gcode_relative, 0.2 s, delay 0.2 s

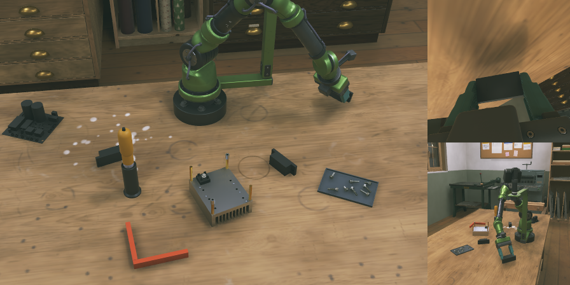R 31 432 49, -43 39 -81, -76 -65 9, 63. Camera 1372 -139 1070, -74 10 -66, 13 99 0

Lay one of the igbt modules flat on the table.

G91 G1 X18.4 Y-1.9 Z2.1 A-7.3 B-2.8 C-1.5 S50.0
